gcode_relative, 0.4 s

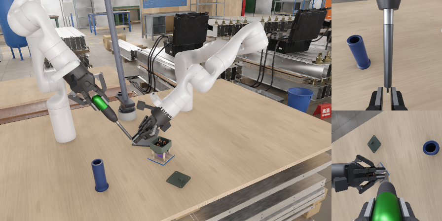R 408 -205 290, 14 48 -87, -22 -84 -50, 32. L 441 -93 135, -19 -73 -66, -97 25 0, 11. Camera 1184 -330 605, -82 39 -43, 45 89 -3

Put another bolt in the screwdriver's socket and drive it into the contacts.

T1 G91 G1 X0.0 Y-0.7 Z1.2 A0.0 B0.0 C0.0 S0.4
T2 G91 G1 X1.6 Y5.9 Z4.3
